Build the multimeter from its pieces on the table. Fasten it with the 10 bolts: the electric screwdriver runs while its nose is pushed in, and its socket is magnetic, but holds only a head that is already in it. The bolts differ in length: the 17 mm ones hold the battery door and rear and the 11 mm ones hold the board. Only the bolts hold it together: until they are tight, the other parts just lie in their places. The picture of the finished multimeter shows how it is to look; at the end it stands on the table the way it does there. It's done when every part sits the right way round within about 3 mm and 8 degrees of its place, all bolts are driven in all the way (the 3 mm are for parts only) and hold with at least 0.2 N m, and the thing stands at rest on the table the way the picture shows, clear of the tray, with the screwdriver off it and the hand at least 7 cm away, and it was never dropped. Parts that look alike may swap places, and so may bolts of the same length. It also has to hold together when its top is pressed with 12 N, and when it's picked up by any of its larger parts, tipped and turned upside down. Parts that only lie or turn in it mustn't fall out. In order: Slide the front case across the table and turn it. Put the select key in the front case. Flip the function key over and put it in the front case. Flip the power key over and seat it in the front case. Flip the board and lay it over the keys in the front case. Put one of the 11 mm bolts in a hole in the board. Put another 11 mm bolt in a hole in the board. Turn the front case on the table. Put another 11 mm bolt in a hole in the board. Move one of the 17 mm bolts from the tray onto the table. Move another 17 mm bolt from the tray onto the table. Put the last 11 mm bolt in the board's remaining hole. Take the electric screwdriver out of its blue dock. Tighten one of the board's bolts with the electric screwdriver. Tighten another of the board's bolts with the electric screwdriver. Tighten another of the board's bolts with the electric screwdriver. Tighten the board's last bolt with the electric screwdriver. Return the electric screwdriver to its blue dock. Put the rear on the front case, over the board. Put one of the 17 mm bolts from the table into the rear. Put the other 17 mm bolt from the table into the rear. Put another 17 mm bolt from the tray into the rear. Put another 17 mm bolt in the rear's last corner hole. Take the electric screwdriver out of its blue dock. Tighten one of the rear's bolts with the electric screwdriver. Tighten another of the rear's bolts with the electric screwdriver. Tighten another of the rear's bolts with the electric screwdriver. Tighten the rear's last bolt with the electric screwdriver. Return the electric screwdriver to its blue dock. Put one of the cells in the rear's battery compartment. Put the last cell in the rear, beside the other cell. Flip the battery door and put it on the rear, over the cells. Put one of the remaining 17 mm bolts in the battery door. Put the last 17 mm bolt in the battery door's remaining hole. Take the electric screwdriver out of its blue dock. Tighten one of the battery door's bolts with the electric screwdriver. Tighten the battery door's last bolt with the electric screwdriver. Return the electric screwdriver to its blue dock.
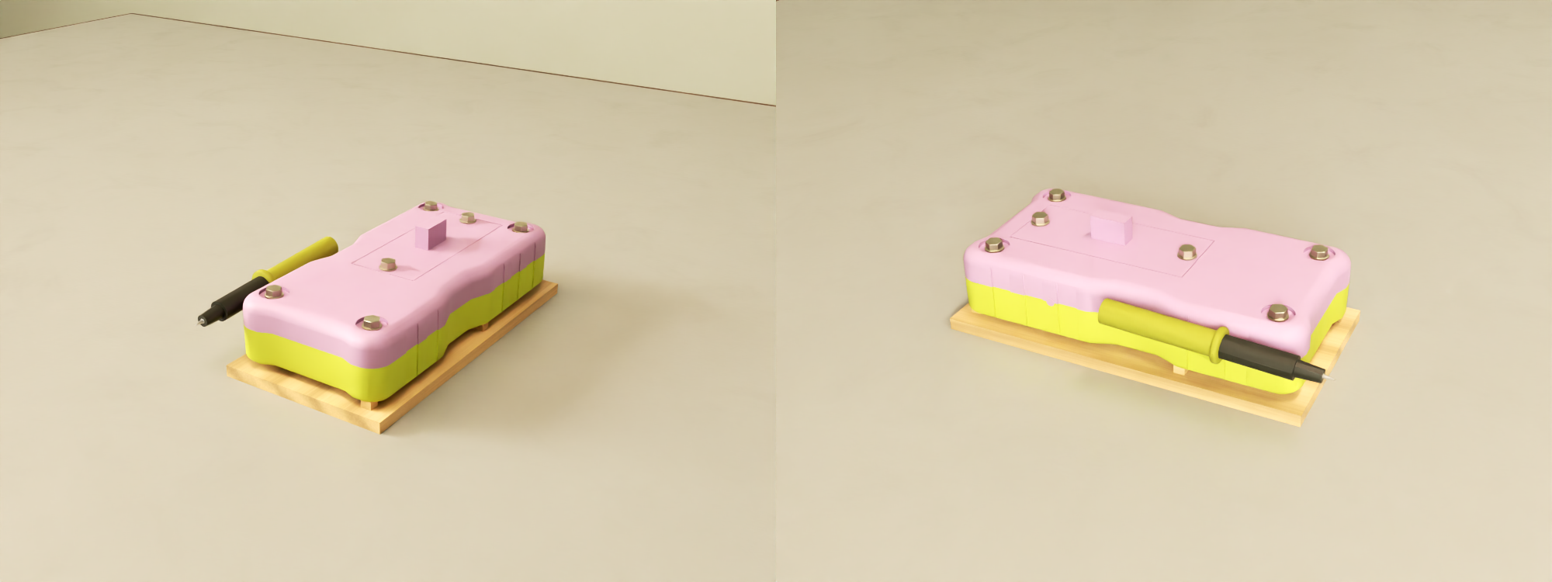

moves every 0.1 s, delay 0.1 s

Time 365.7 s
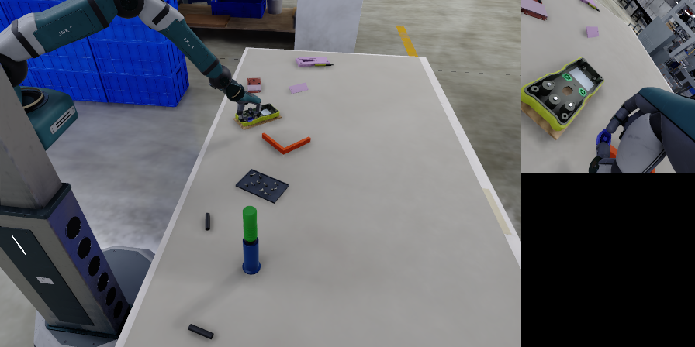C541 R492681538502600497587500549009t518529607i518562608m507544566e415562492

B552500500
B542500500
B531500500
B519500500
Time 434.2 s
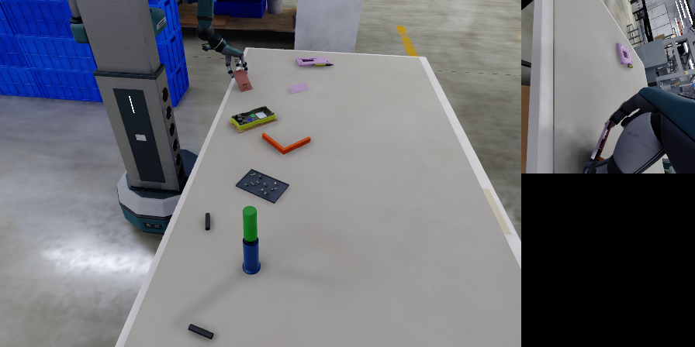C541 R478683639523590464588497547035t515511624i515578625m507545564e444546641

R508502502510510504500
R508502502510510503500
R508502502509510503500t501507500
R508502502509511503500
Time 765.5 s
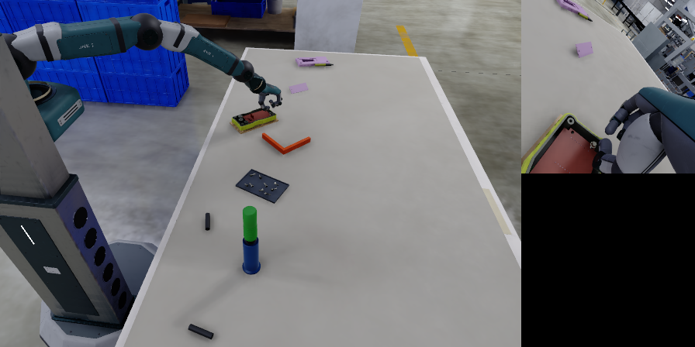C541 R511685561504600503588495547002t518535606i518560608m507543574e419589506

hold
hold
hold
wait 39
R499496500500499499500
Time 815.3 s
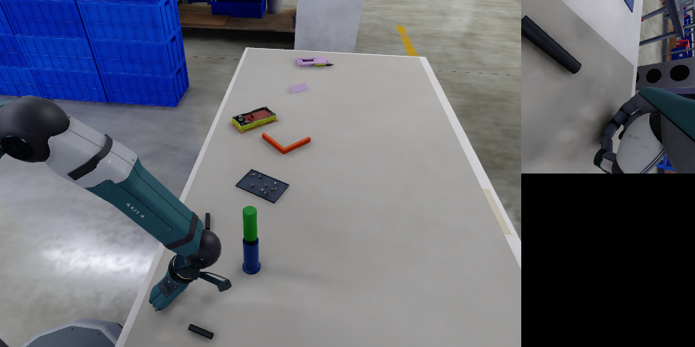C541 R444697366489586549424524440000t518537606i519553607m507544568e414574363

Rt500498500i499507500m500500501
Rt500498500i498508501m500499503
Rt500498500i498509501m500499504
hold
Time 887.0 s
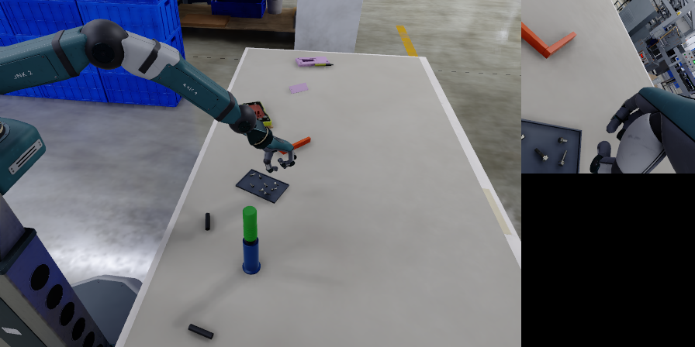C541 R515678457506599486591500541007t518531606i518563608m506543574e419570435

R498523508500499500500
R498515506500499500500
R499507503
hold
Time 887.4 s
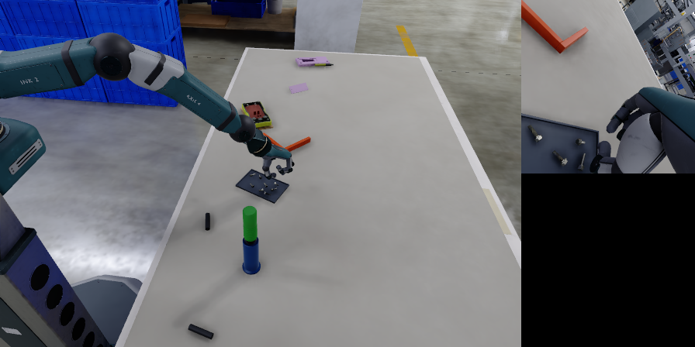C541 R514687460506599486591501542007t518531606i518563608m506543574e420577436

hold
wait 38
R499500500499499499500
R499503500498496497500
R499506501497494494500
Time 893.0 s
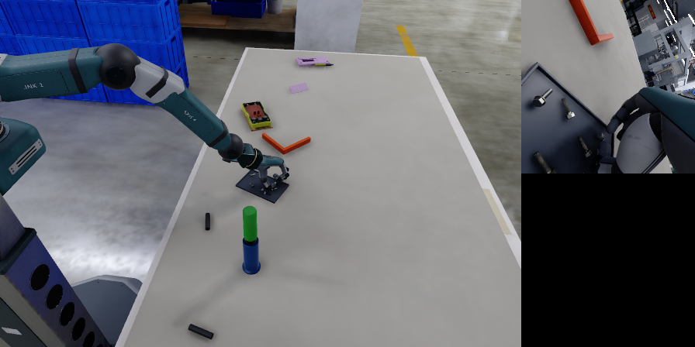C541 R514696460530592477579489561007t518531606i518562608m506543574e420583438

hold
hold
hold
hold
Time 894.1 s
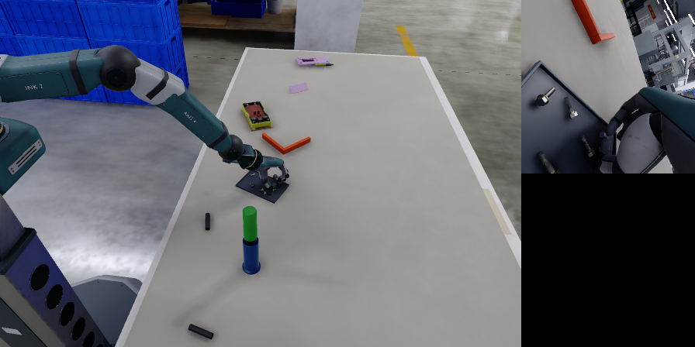C541 R514697460530592477579489561000t517535606i518558608m506543574e420584438

Rt500497501i500495500
Rt501500500i500498499m500500499
Rt501503498i501497498m500500497
Rt501506497i501496497m500500497
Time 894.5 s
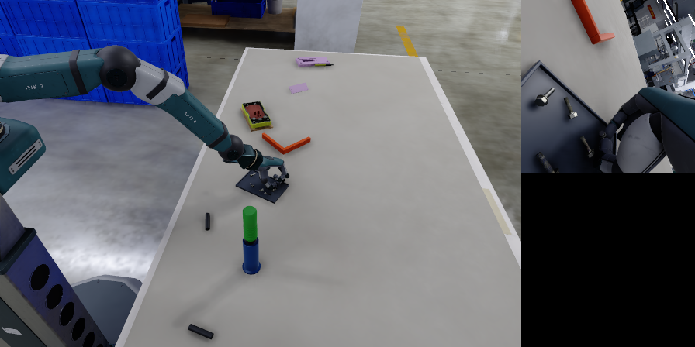C541 R514697460530592477579489561000t517536606i519552608m506543574e420584438

Rt501505498m500500497
Rm500500497
Ri501496498m500500497
Rm500500497
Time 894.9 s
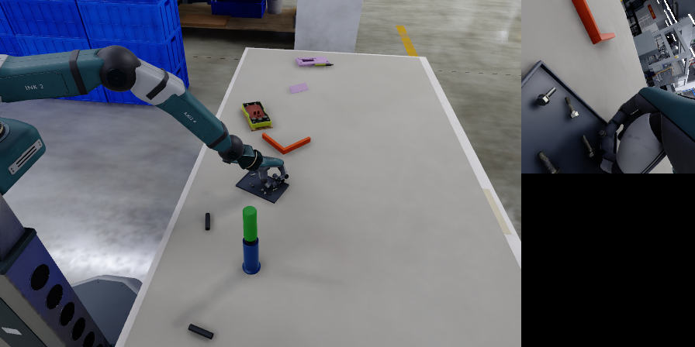C541 R514697460530592477579489561000t518537605i519552607m506543571e420584438

Rm500500497
Ri500495498m500500497
Rm500500497
Rm500500497
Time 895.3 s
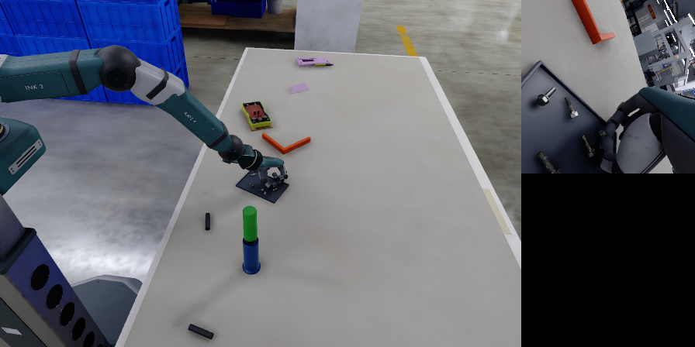C541 R514697460530592477579489560000t518537605i520552607m506544567e420584438

Rt501505498m500501498
hold
Rm500501499
hold
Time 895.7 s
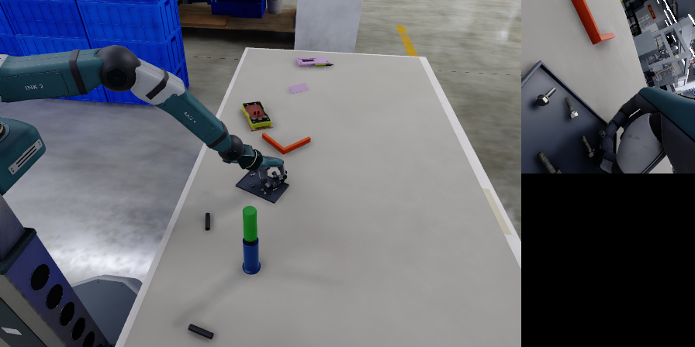C541 R514697460530592477579489561000t518537606i519551607m507544563e420584438

R500501500500500501500
R500501500502503504500t501504498i501497498
R500501500504506507500
R500501499506510510500t500503499
R500501499507512512500i500497499m500500501
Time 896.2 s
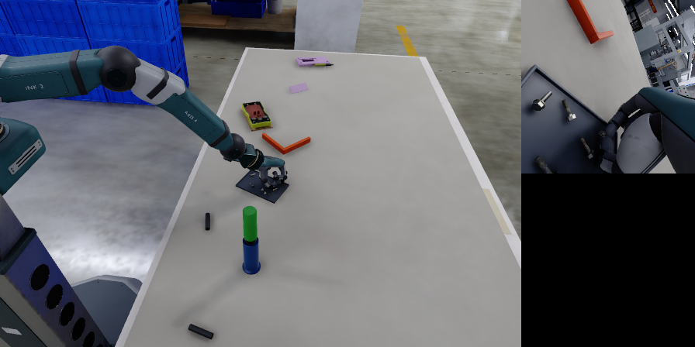C541 R514697461526594478581491558000t518537606i520551607m507545563e420585438

R501501499508513511500i500498499
R501501499509514509500m500500502
R500501499510515507500
R500501499511516505500
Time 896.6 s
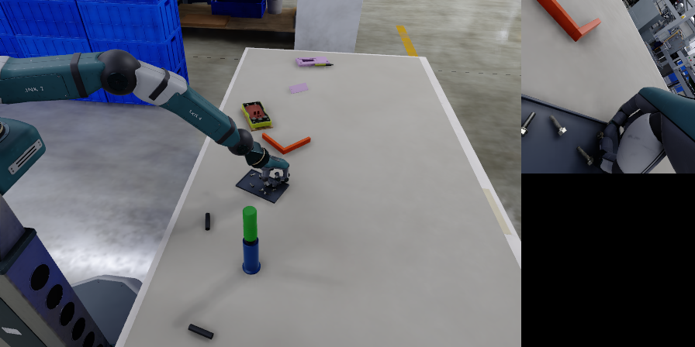C541 R513697461507599487591499541000t517537606i520551607m507545564e421587437

R500501499511516504500
R500501499511516503500m500500501
R500501500511516502500
R500500500512516501500
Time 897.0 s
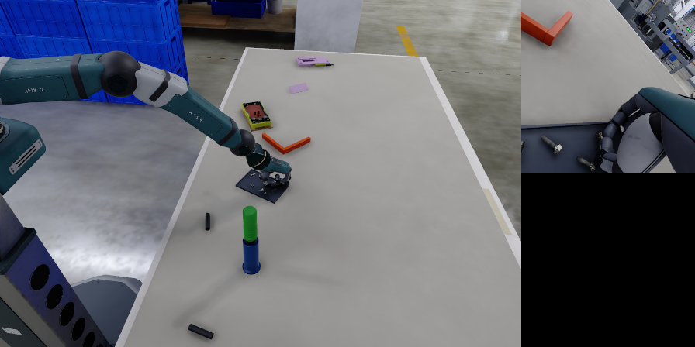C541 R513697461500600501598500521000t517537606i520551607m507545565e421587436

R500500499512516501500
R500501499512515500500
R500501499510513500500
R499501499509511500500i500498500
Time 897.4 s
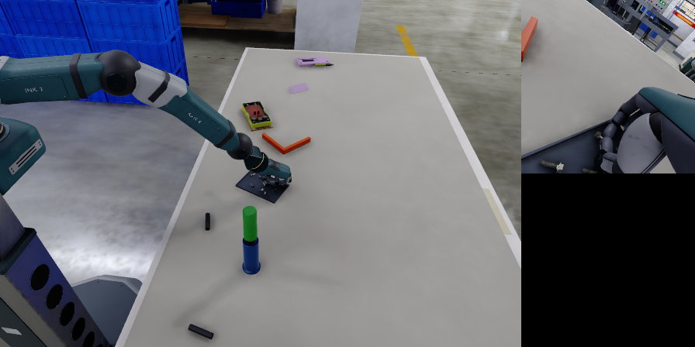C541 R513697462501598520600500496000t517537606i520551607m507545565e421586435

hold
R500500500502502499500t501503498
hold
R500501500500500500500
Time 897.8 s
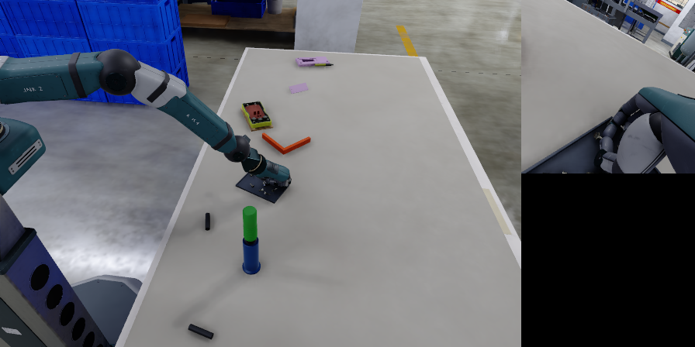C541 R513697462503596527599501486000t517538606i519551607m507545565e421585435

Rt500502500i500498499
Rm500499501
Rt500500501i500502500m500500502
Rt500499501i499505500m500498505
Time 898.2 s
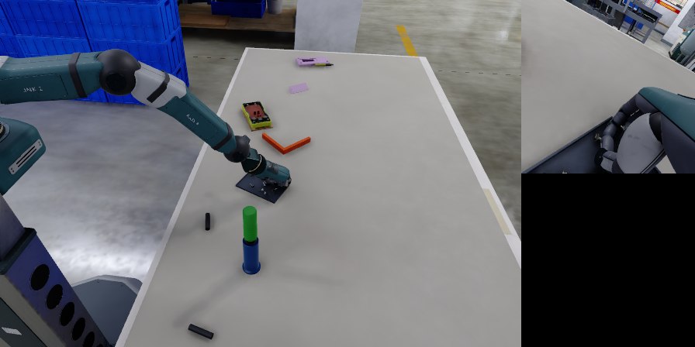C541 R513697462504596528599500485000t518539605i519550607m507545565e421585435

Rt500498501i499506500m500498505
Rt500497501m500498504
Ri500502501m500500502
Rt500495502i500503501m500500502
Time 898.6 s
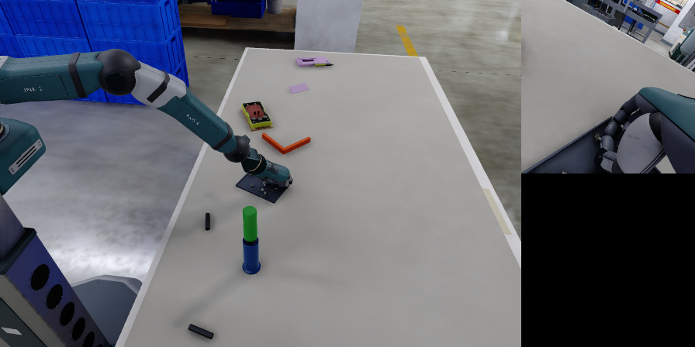C541 R513697462504596528599500485000t518539605i519556607m507542571e421585435

Rt500495502m500501502
R500495500t500492502i499504500
R500483500t500496501
R500478500t500499500
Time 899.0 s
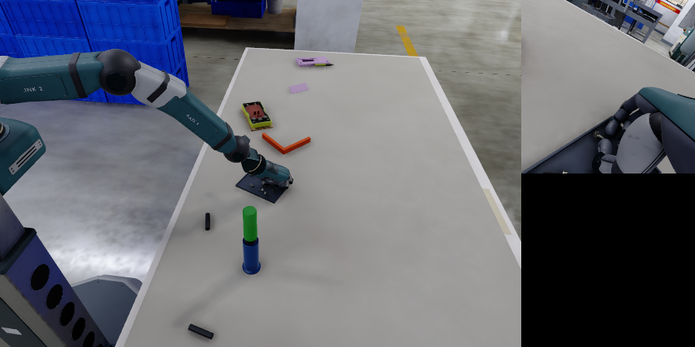C541 R513697462504596528599500485003t518533607i518560608m507543573e421585435

R500486499
Rt500502499
hold
hold
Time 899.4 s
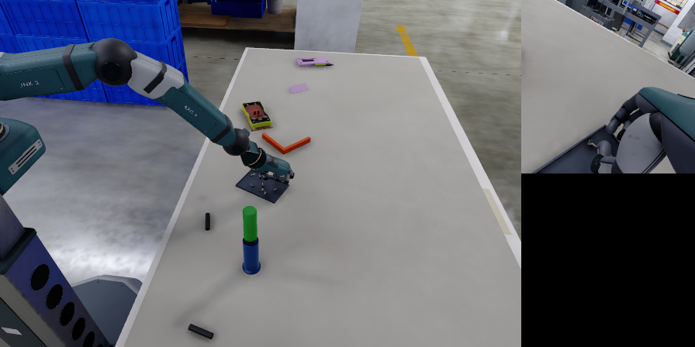C541 R513691462504596528599500485005t517532607i518561608m507543574e421579435

hold
hold
R500500500499499500500i500499500
R500498499497496500500
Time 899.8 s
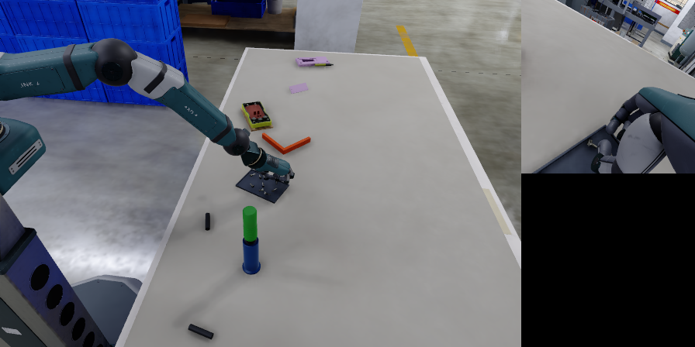C541 R513691462504596527599500486004t518533606i518561608m507543574e421579435

R501495497494493500500
R502492495491490500500
R501492494490488500500i500499499
R500493495491489501500
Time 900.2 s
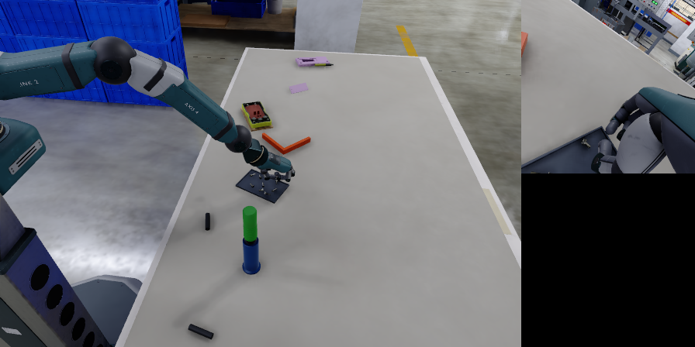C541 R513689460501598518600499497003t518533606i518561608m507543574e420578434

R501495496493492501500
R501497498
R500499499499499500500
hold
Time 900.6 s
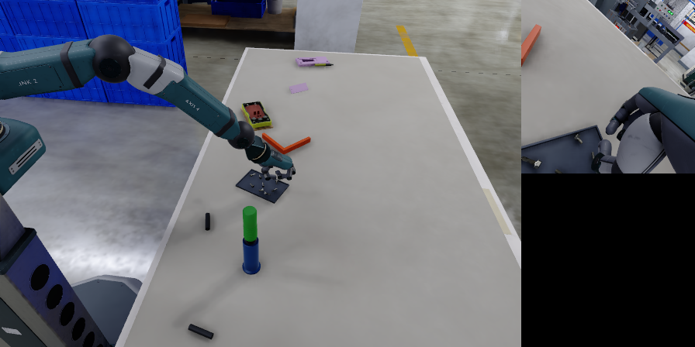C541 R514688458499599510600500506003t517533606i518560607m507543574e420577434

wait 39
R500501501501501499500
R499504504504504498500
R499508506507506496500i500501500
R498510508509508495500
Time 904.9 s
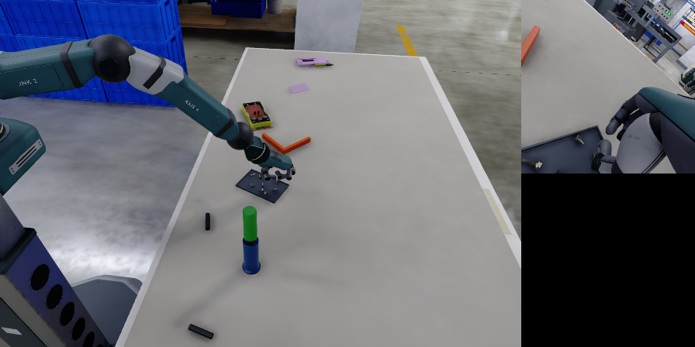C541 R513688459500599513600499504003t517533606i518560607m507543574e420577434

R498511508510509495500
R498511508511509495500
R499512507509507496500
R500514505506504497500
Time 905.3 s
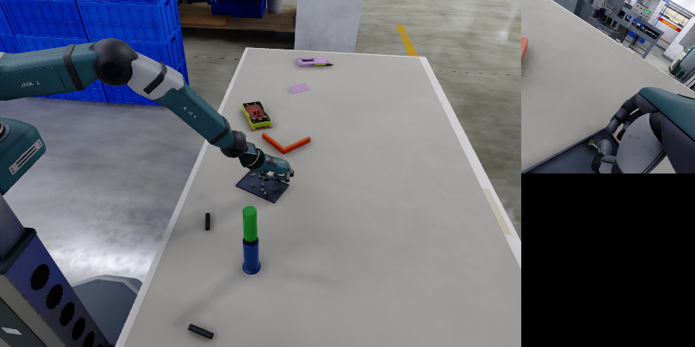C541 R513692462509597523599493493004t517533606i518561607m507543574e421580435

R500512502503502498500
hold
R500501500
hold
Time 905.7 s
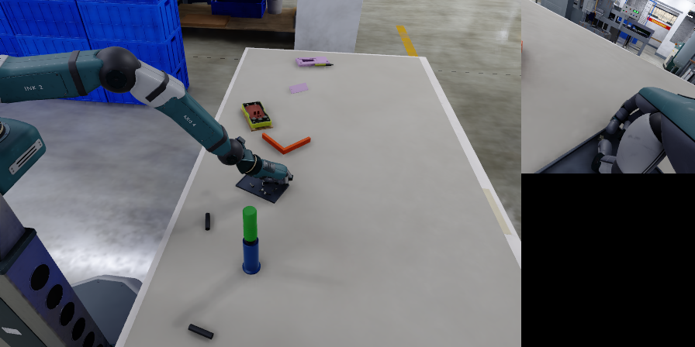C541 R513697464514594530599490486004t517533606i518561607m507543574e421584436

hold
R500500500
R500502500
R500504500
R500504500
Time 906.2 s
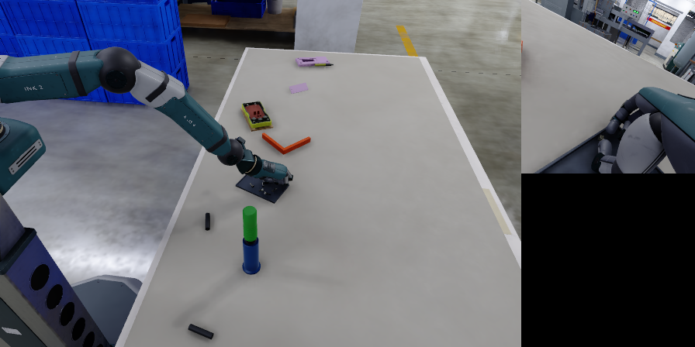C541 R513697464514594530599490486004t517533606i518561607m507543574e421585436

hold
hold
Rt500500501
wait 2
Rt500504501i501496500
hold
Ri500496501
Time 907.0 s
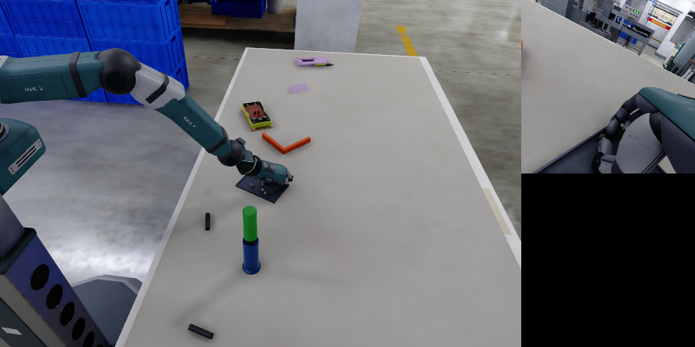C541 R513697464514594530599490486002t518535606i518560607m507543574e421585436

Ri500496501
Ri500495500
Rt499501500i500495499
Rt499498500i500499499
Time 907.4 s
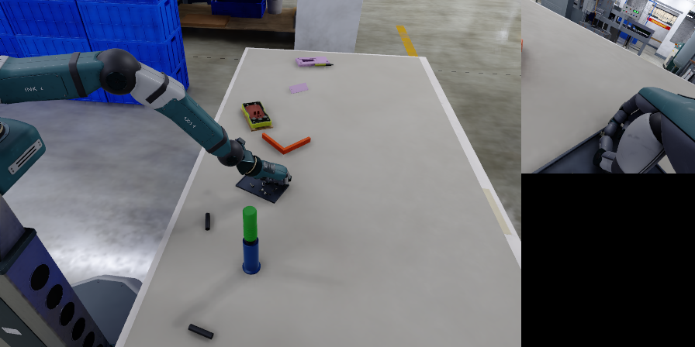C541 R513697464514594530599490486000t518538606i519555609m507543574e421585436

Rt500502499i501496498m500501499
Rt500503499m500500497
R499501500t500503499i501495498m500500497
Rt500504498i501495497m500500497
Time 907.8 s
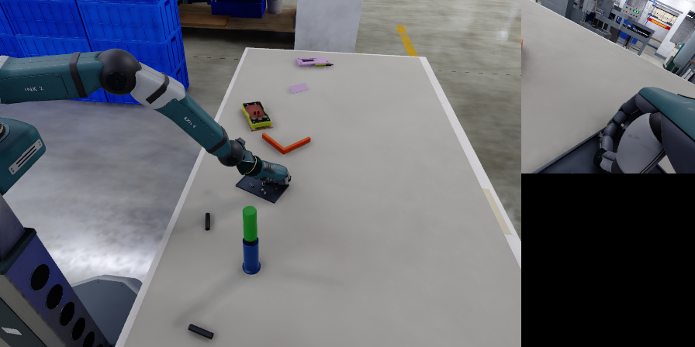C541 R514698464514594530599490486000t518538606i519552608m507543572e421585436

Rt500505498i501494497m500500497
Rm500500497
Rm500500497
Rm500500497
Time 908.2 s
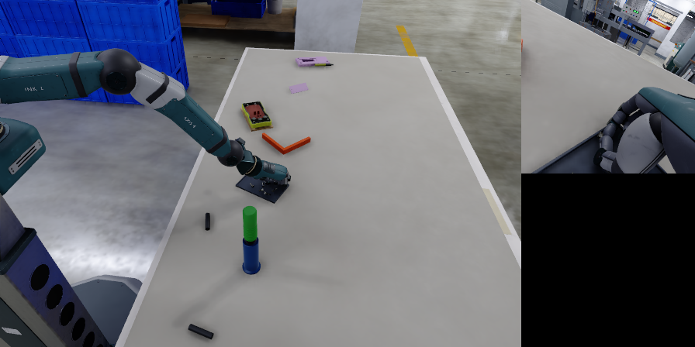C541 R513697464514594530599490486000t518538606i520552608m507543568e421585436

Rm500500497
R500498500m500500497
R500494500m500501498
R500489500
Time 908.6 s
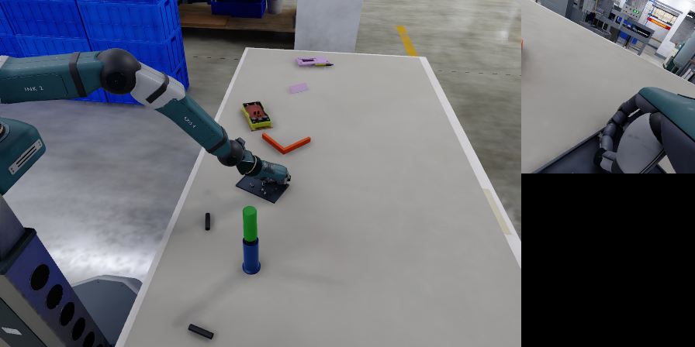C541 R513697464514594530599490486000t518538606i520552608m507543565e421585436

R500486500m500501499
R499489500
hold
hold
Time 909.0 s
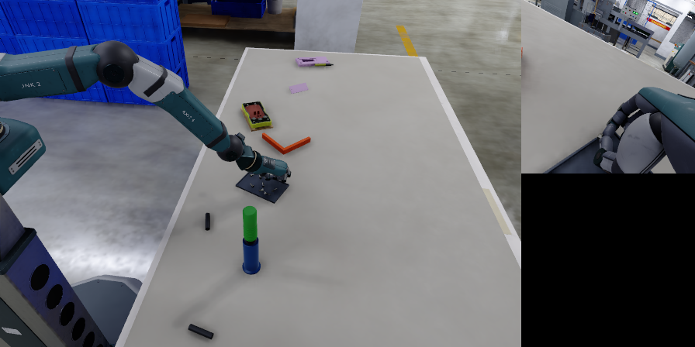C541 R513693464514594530599490486000t518538606i520552608m507545563e420581436

hold
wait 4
R500498500i501496497
R498487500498498500500t500504498i500496498
R494477501496496500500i500497498
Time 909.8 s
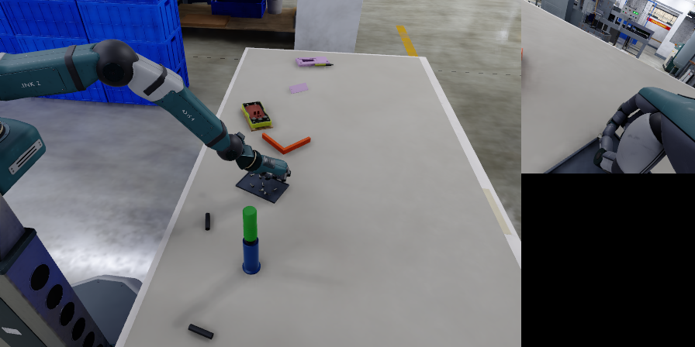C541 R513692464514594530599490486000t518538606i520552608m507545563e420580436

R488480504493492500500t501503498
R482492506490488500500m500500501
R479499507488486500500m500500502
R478500507488485500500i500498499
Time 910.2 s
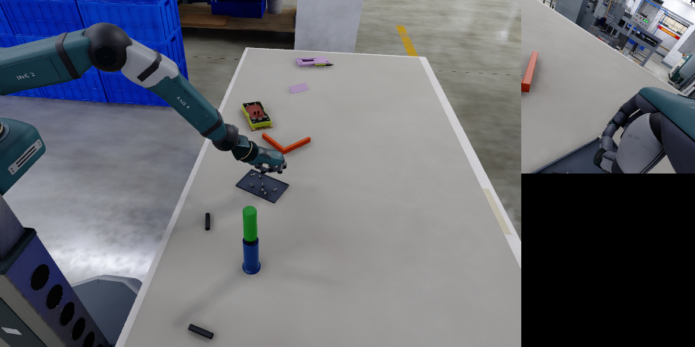C541 R510686465512596524599489495000t518538606i519552608m507545563e419571437

R478500506488485500500t500502499m500500502
R478499507488485500500
R478500507488485500500
R478499507488485500500m500500501
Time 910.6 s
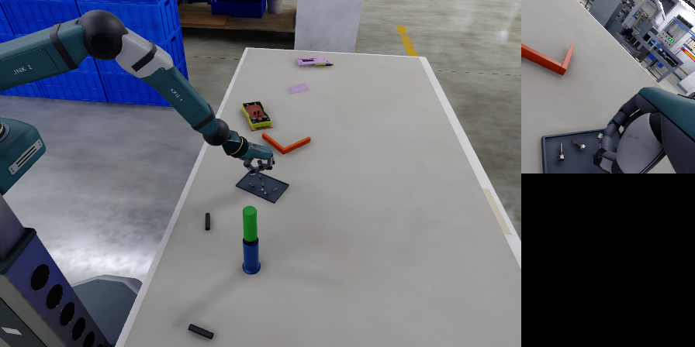C541 R501686466509599509598490518000t518538606i519552608m507545565e417566439

R478500507489485499500
R479500507489484499500
R479501507489484500500
R479500507489484500500
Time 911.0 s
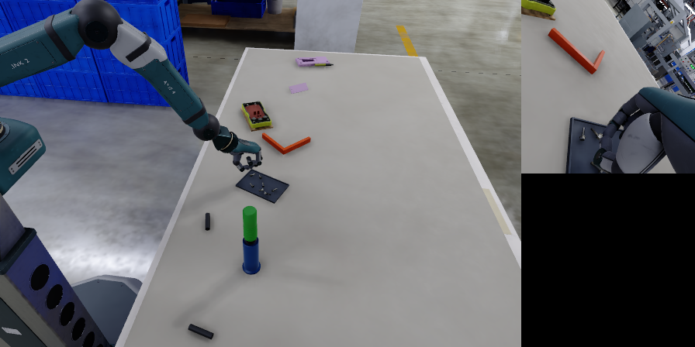C541 R490686469510599492590494544000t518538606i519552608m507545566e414561442

R478500507490485499500
R478500506490484499500
R479500507490484499500m500499501
R479500507490484499500
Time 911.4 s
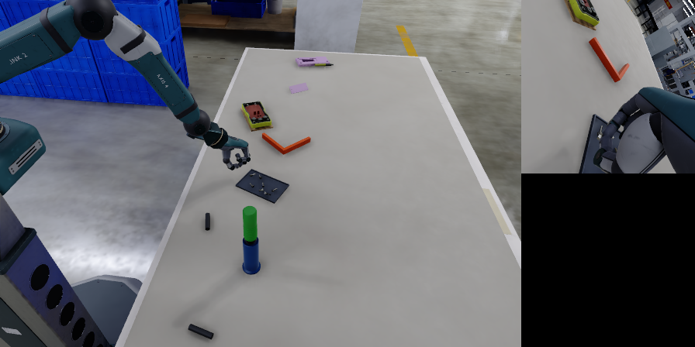C541 R482686471515597480578501563000t518538606i519552608m507545566e412557445

R478500506490484499500
R478500506490484499500
R478501506490484499500
R479501506490484499500
